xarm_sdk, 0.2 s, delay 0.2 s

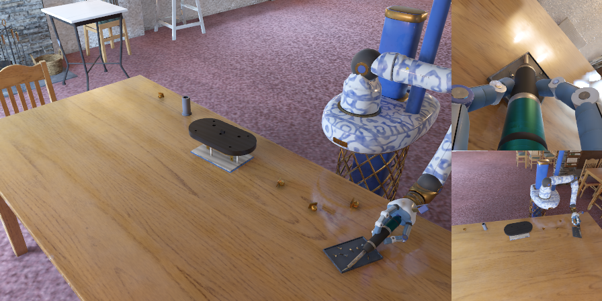R 428 327 50, 95 -10 -29, -3 -97 25, 22, tips 0 -23 145, 16 10 145, -12 8 146. Base. Camera 1389 662 933, -58 -61 -54, -72 69 0
arm.set_servo_cartesian([427.8, 326.9, 50.2, 140.2, -67.4, 36.0])
arm.set_gripper_position(129)
arm.move_thumb(0.0, -23.2, 145.2)
arm.move_index(16.0, 9.6, 145.4)
arm.move_middle(-12.2, 7.7, 146.0)
base.move(0.0, 0.0, 0.0)

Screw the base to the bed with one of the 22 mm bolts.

arm.set_servo_cartesian([431.4, 327.1, 48.7, 197.1, -72.0, -24.3])
arm.set_gripper_position(40)
arm.move_thumb(1.0, 8.3, 125.8)
arm.move_index(-14.3, -20.1, 113.5)
arm.move_middle(11.8, -6.5, 129.0)
